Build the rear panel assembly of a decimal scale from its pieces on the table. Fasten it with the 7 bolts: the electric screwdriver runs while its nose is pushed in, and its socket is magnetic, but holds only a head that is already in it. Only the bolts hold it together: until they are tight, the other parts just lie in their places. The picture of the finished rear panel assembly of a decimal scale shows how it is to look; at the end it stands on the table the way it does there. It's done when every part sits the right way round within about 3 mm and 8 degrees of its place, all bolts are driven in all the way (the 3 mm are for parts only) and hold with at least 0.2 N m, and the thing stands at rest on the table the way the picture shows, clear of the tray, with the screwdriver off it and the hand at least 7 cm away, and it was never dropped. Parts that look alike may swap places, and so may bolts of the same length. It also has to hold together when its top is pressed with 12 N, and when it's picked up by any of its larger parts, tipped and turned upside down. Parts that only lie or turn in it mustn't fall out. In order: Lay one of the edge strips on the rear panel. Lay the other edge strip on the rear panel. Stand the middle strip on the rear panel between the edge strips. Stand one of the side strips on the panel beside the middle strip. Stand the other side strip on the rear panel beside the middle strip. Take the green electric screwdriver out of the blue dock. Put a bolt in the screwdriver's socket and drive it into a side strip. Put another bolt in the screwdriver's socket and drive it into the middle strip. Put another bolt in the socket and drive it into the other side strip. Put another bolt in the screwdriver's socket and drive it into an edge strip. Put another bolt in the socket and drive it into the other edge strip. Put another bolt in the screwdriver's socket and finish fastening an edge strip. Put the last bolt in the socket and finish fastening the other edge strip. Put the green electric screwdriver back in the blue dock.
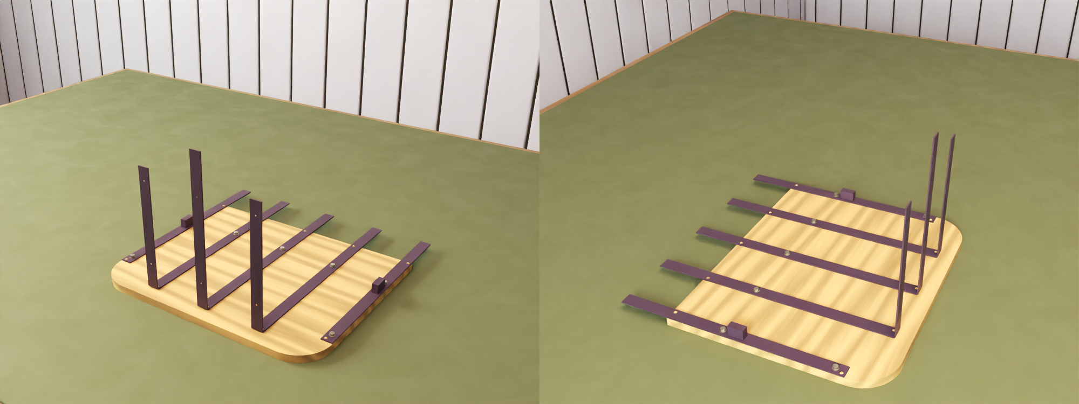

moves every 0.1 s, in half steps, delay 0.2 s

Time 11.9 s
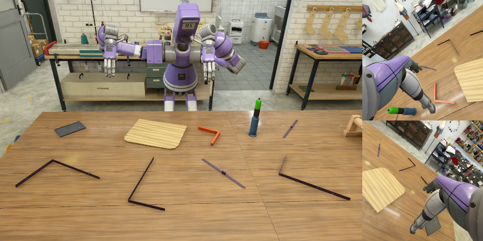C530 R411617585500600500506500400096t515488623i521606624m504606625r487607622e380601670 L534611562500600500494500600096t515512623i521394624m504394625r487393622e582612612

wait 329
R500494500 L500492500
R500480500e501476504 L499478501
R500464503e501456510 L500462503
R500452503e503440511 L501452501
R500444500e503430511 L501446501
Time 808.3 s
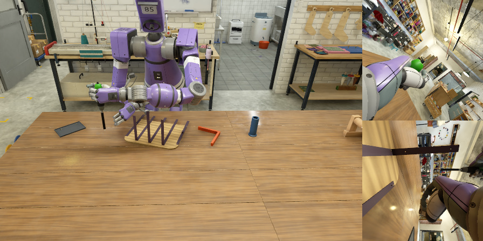C530 R415678545421559486500476403000t517541606i520550608m507545564r490543557e400668627 L405611509411501545545511589000t535435602i521461566m506462566r490464560e522631544

R563508551486488477500 L601514478499504501500
R567504546488488479500 L604516483500502503500i500492491
R571498539488488481500 L605514493501500504500
R573494532488486484500e511502506 L606512500503498503500
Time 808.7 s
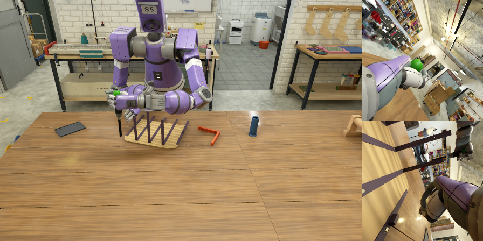C530 R429681557435570472503465406000t517541606i520550608m507545564r490543557e400667639 L427615503412501548548513587000t535435602i521461566m505462566r490464560e532639551

R575488525488486484500e502506476 L606512506503498503500
R573484521489486486500e504508458 L606514512503496503500
R572484517493488487500e514508451 L603514520503494503500
R572484514495488486500e522508445 L601514530506494503500
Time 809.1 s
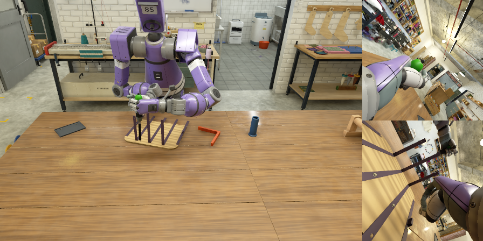C530 R445680564448575459507456410000t517541606i520550608m507545564r490543557e403668641 L450619502412498547546512588000t535435602i520461566m505462566r490464560e545642560

R572484508499488484500e528508442 L595512541506494503500
R569486505505490482500e538506455 L588514554504492501500
R566490500512492480500 L578512569503492500500
R561494497517494480500e554504504 L568512582503492500500
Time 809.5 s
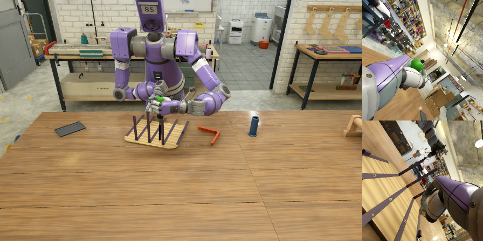C530 R461677567460578452510451413000t517541606i520550608m507545564r490543557e407670630 L471622508409495542541510591000t535435602i520461566m505462566r490464560e560643574

R548496489522496479500 L549512591503492500500e541500611
R540500484527496476500 L538514600503492500500
R533504479531498478500 L527514602503492500500m501492493
R530508479533500479500 L518516602501494499500
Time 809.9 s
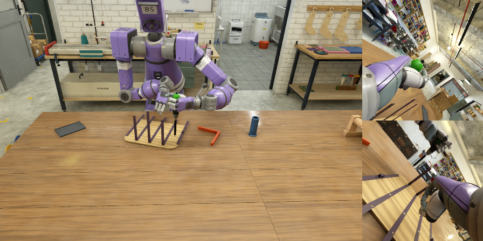C530 R474676566474588460507460408000t517541606i520550608m507545564r490543557e417670628 L486625524406495535534508594000t535435602i520461566m505462566r490464560e572641596

R527514479531500481500e533496477 L515520605501494499500
R523522478531500481500e516496462 L514526603501492499500
R522534479527500482500e502498459 L513538591500494500500i501492491
R519544485523500486500e492498466 L510548574500496500500
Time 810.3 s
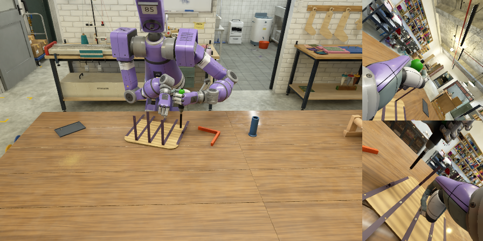C530 R482678562489598482503482402000t517541606i520550608m507545564r490543557e426670625 L491630546404496529529506596000t535435602i520461566m506462566r490464560e575639622

R512544489516500490500e482498473 L506548547m499492494
R504540493 L501542524500500500500
R500524497 L498524507500500500500
R500508500
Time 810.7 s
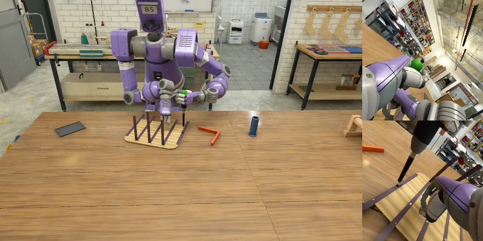C530 R486687560499600499502499400000t517541606i520550608m507545564r490543557e425669617 L493639562403497525524506597000t535435602i520461566m506462566r490464560e568637643

L500500500
hold
R500500500 Lm500493493
hold
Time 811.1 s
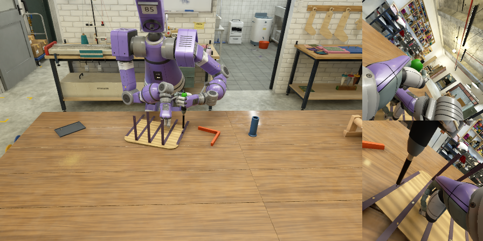C530 R486690559499600499502500400000t517541606i520550608m507545564r490543557e424669618 L493642563403496525524506597000t535435602i520461566m505462566r490464560e567639644

hold
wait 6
Lr500491493
R500500500501500499500
hold
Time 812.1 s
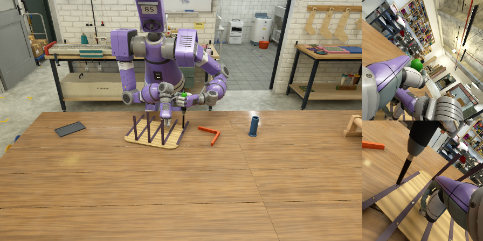C530 R486690559499600499502499400000t517541606i520550608m507545564r490543557e424669618 L493642563403496525524506597000t535435602i520461566m505462566r490464560e567639644

hold
hold
hold
Lm501492494r499491493
hold
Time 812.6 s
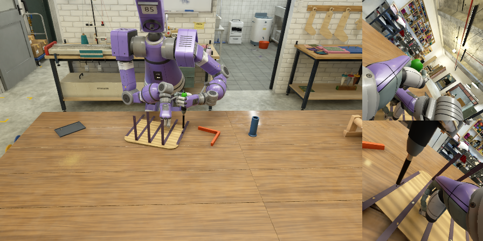C530 R486690559500600500502500400000t517541606i520550608m507545564r490543557e424669618 L493642563403496525524506597000t535435602i520461566m505462566r491464560e567639644

hold
hold
Lr499491494
Lm499492493
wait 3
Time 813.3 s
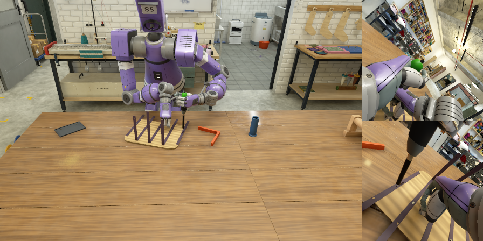C530 R486690559500600500502500400000t517541606i520550608m507545564r490543557e424669618 L493642563403496525524506597000t535435602i520461566m505462566r490464560e567639644

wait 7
Li501493491
hold
hold
L500500500
L500502497
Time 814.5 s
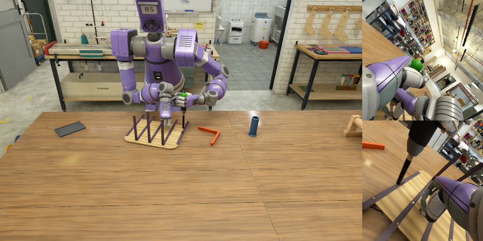C530 R486690559500600500502500400000t517541606i520550608m507545564r490543557e424669618 L493642563403496525524506597000t535435602i520461566m505462566r490464560e567639644

L500506497r498491493
L500506497
L501504499
hold
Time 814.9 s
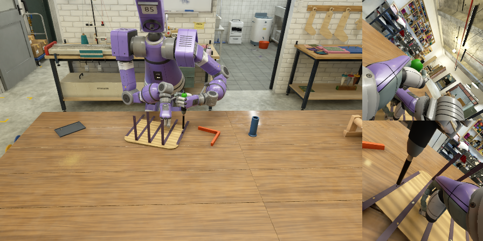C530 R486690559500600500502500400000t517541606i520550608m507545564r490543557e424669618 L493643562403496525524506597000t535435602i520461566m505462566r490464560e567639644

Lr500491494
L500500500
hold
hold
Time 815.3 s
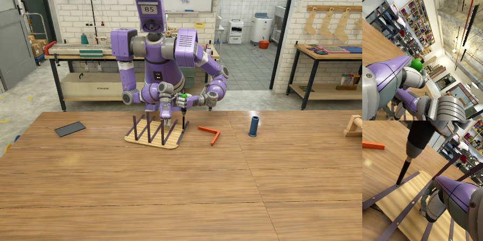C530 R486690559500600500502500400000t517541606i520550608m507545564r490543557e424669618 L494644562403496525524506597000t535435602i520461566m505462566r490464560e566639644

Lm501492494
Li501492491
hold
hold
hold
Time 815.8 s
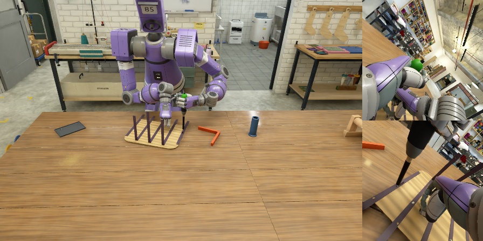C530 R486690559500600500502500400000t517541606i520550608m507545564r490543557e424669618 L494644562403496525524506597000t535435602i520461566m506462566r490464560e566639644

hold
Lm499493493
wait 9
Lm500492494
hold
hold
hold
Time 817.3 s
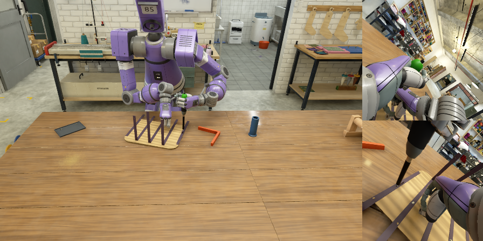C530 R486690559500600500502500400000t517541606i520550608m507545564r490543557e424669618 L494644562403496525524506597000t535435602i520461566m505462566r490464560e566639644

L500500500
L501502501
L501504501
L501504501
Li500492491
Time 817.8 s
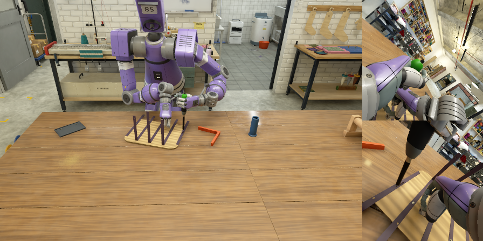C530 R486690559500600500502500400000t517541606i520550608m507545564r490543557e424669618 L494644562403496525524506597000t535435602i520461566m505462566r490464560e566639644

L500502500
L500504500
hold
hold
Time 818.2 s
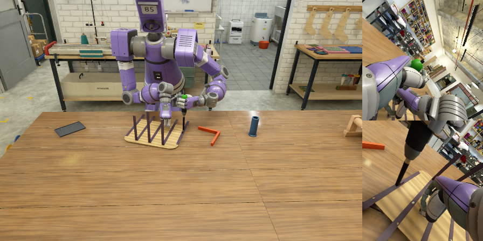C530 R486690559500600500502500400000t517541606i520550608m507545564r490543557e424669618 L494645562403496525524506597000t535435602i520461566m505462566r490464560e566640644

hold
hold
Li501492491
hold
Lm500493493
hold
hold
Lr499491493
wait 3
Li502492492
hold
hold
L500502500
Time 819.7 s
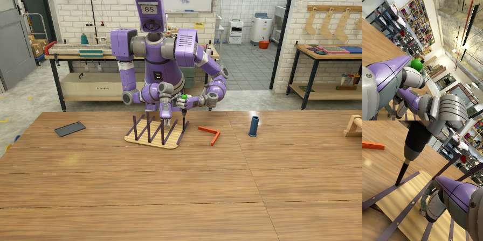C530 R486690559500600500502500400000t517541606i520550608m507545564r490543557e424669618 L494645562403496525524506597000t535435602i520461566m505462566r490464560e566640644

L500506500501500499500
L501508501
L501506501i500492492
L500506500
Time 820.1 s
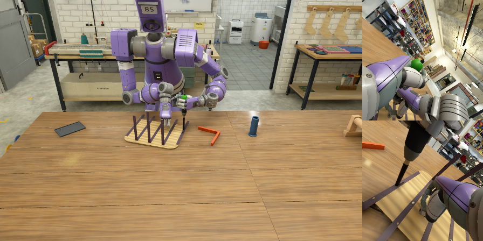C530 R486690559500600500502500400000t517541606i520550608m507545564r490543557e424669618 L494646562403496525524506597000t535435602i521461566m505462566r490464560e566640644

L500508500
L501508499
L503508500
hold
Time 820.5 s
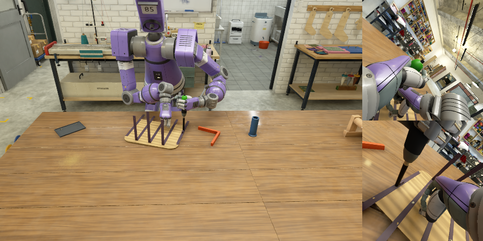C530 R486690559500600500502500400000t517541606i520550608m507545564r490543557e424669618 L494647562403497525525506597000t535435602i520461566m505462566r490464560e565640644

Lm500492494
L501506499
hold
L501508499i501492491
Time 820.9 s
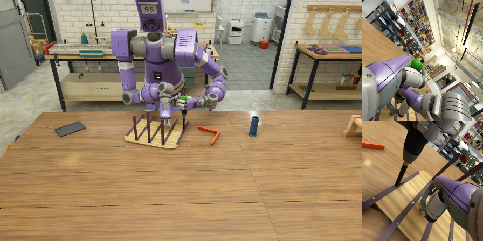C530 R486690559500600500502500400000t517541606i520550608m507545564r490543557e424669618 L494647563403497525525506597000t535435602i520461566m505462566r490464560e565640644

hold
hold
hold
hold
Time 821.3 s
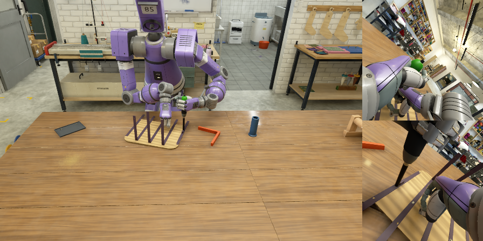C530 R486690559500600500502500400000t517541606i520550608m507545564r490543557e424669618 L494647563403498525525506597000t535435602i520461566m506462566r490464560e565641644

L503508500
hold
hold
hold
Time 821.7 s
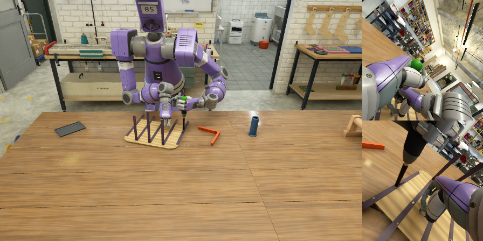C530 R486690559500600500502500400000t517541606i520550608m507545564r490543557e424669618 L494647563403498525525506597000t535435602i520461566m506462566r490464560e565641644

hold
hold
L501508499
hold
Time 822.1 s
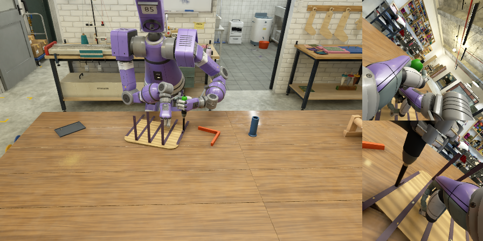C530 R486690559500600500502500400000t517541606i520550608m507545564r490543557e424669618 L494648563403498525525506597000t535435602i520461566m506462566r490464560e565641644

hold
hold
L501508499m500493493
hold
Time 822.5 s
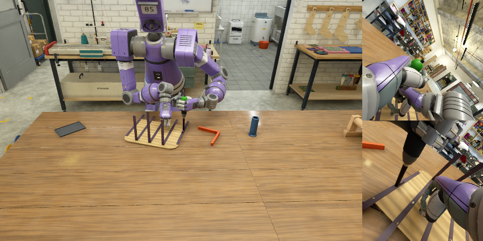C530 R486690559500600500502500400000t517541606i520550608m507545564r490543557e424669618 L494648563403498525525506597000t535435602i520461566m506462566r490464560e565641644

hold
L504508499
hold
hold
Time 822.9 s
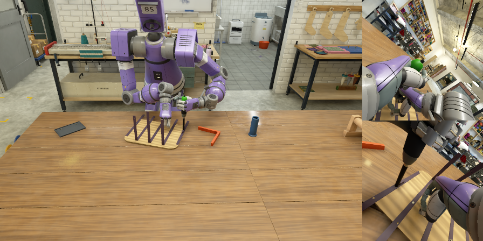C530 R486690559500600500502500400000t517541606i520550608m507545564r490543557e424669618 L494648563403498525525506597000t535435602i520461566m506462566r490464560e565641643

L501508499
hold
hold
hold
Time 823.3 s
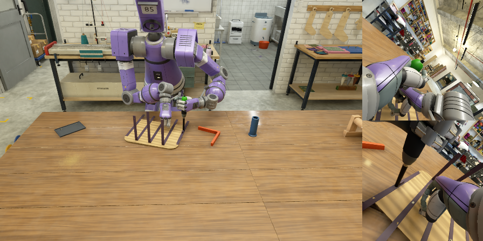C530 R486690559500600500502500400000t517541606i520550608m507545564r490543557e424669618 L494648563403498525525506597000t535435602i520461566m506462566r490464560e565641643

hold
hold
hold
hold
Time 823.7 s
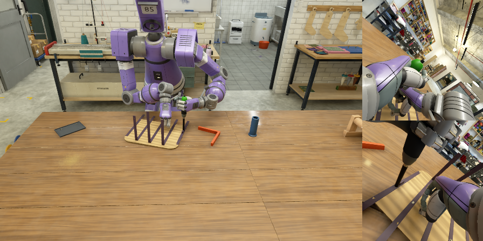C530 R486690559500600500502500400000t517541606i520550608m507545564r490543557e424669618 L494648563403498525525506597000t535435602i520461566m506462566r490464560e565641643

hold
hold
hold
hold
hold
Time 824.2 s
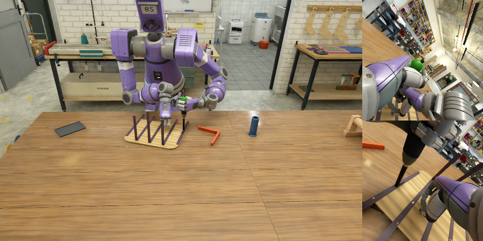C530 R486690559500600500502500400000t517541606i520550608m507545564r490543557e424669618 L494648563403498525525506597000t535435602i520461566m505462566r490464560e565641644

Lm499492493
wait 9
Lr500492492
hold
Lm500492494
hold
hold
hold
hold
hold
Lr499491493
hold
hold
hold
Lm500493493
hold
hold
hold
hold
Lr498491493
hold
hold
hold
hold
hold
Lr500491493
hold
hold
Lm500492494
hold
hold
hold
hold
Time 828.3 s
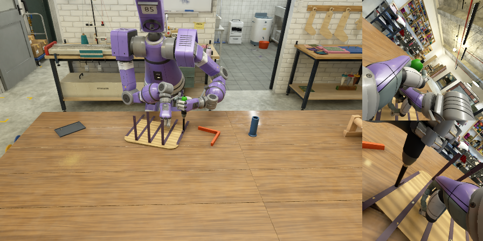C530 R486690559500600500502500400000t517541606i520550608m507545564r490543557e424669618 L494648563403498525525506597000t535435602i520461566m506462566r490464560e565641643

hold
hold
hold
hold
Lr499491493
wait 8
Li500492492
Lm499493493r498491494
hold
hold
hold
hold
Lm500493493r500492493
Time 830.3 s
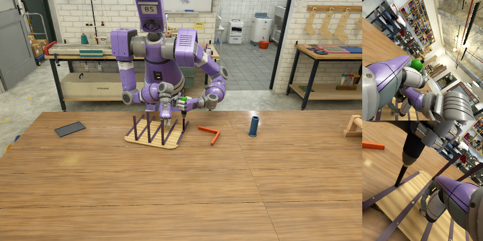C530 R486690559500600500502500400000t517541606i520550608m507545564r490543557e424669618 L494648563403498525525506597000t535435602i520461566m505462566r490464560e565641644

Li501492491
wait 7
Lm500492493
hold
Li501492491
Lr499492493
hold
R500492500 L504490499
R500470500e506498483 L504444499
R489452497500502500500e502496470 L504414499
R462452492499510501500t501499499i500502499m499499503r500499503 L500424500
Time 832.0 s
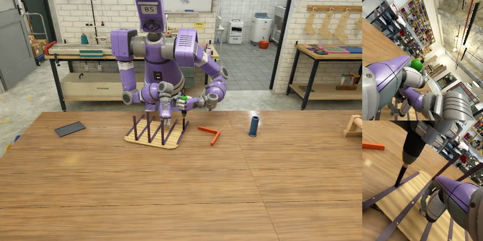C530 R486688559500600500502500400000t517541606i520550608m507545564r490543557e424669618 L494646562403498525525506597000t535435602i520461566m505462566r490464560e565640644

R432464488500520503500t501493502i499508500m499500506r500497507 L497454500
R410484484500526503500t501491502i499511501m500500506r500498508e462502504 L497478500m501492494
R401500481500528503500t500493501i498509501m500500506
R397506480499530501500m500499505r500500503 L500500500
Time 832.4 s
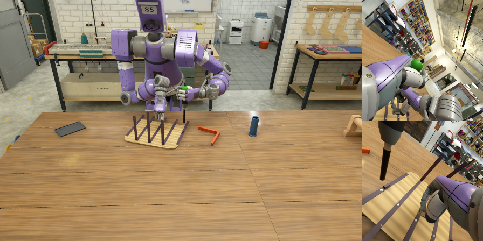C530 R476679557499600499492499400000t518538606i519555607m506544568r490540562e422669614 L494632562403497525525505597000t535435602i520461566m505462566r490465560e570635644

R396506481499532501500i499501500e447498518
R396506481500530503500
R394506480500530503500 Lm500493493r500491493
R394508480500530503500
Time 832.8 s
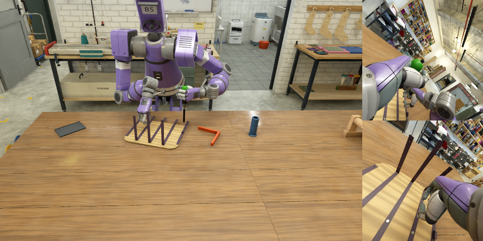C530 R454680553499600499470499405005t517533606i518562608m506544574r490540566e411669617 L494632562403496525524505597000t535435602i520461566m506462566r490465560e570635644

R394508483499532501500e453492515 Lm499492493
R394508485499534501500
R394508488499534504500
R394508491499536504500
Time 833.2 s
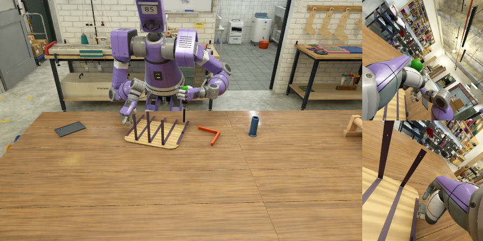C530 R431682549498600499449498414005t517533606i518562608m506543574r490540566e401668621 L494632562403496525524505597000t535435602i520461566m506462566r491465560e570635644

R397508494500538503500e469490514 Lm500492494
R400508497500538503500
R402506500499538504500
R405508503499538504500
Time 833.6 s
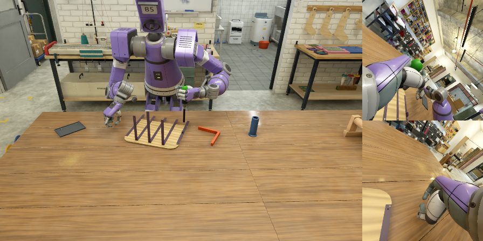C530 R409683548496600500428497430005t517533606i518562608m506543574r490540566e394666625 L494632562403496525524505597000t535435602i520461566m505462566r491465560e570635644

R412508507499538501500e483496508
R414510511499538501500 Lr499491494
R419508514499538504500
R426508516499538504500
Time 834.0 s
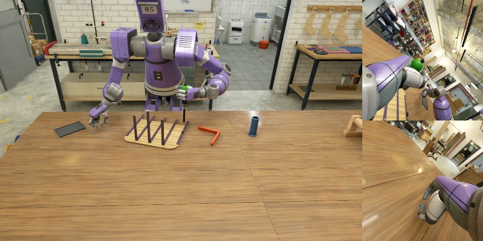C530 R389685549495600500412496454005t517533606i518562608m506543574r490540566e390665627 L494632562403496525524505597000t535435602i520461566m505462566r491465560e570635644

R430508517500538503500
R429506519500538503500
R430506517500538503500e490496496
R429508519500538503500
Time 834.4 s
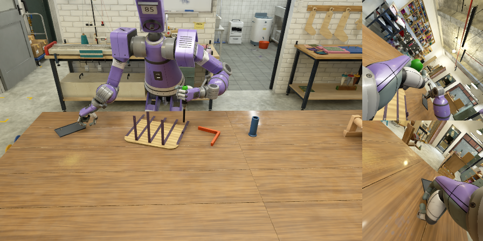C530 R373687552494600501402494480005t517533606i518562608m506543574r490540566e389665628 L494632562403496525524505597000t535435602i520461566m505462566r490464560e570635644

R429508519499538501500
R429508519499538501500
R430506517500536503500
R430506517500538503500
